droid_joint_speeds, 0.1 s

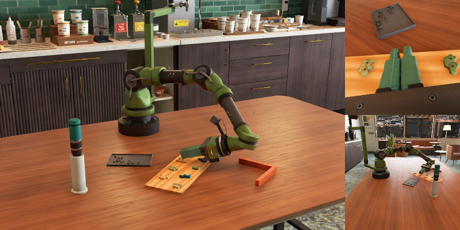R joints 12 78 -38 58 -60 142 -99, 280 -278 39, -95 0 -32, 0 100 0, 6. Camera 664 -1599 605, -29 91 -30, 95 31 0

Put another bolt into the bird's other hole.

[0.01, 0.03, 0.01, -0.03, 0.01, 0.01, 0.01, 1.00]
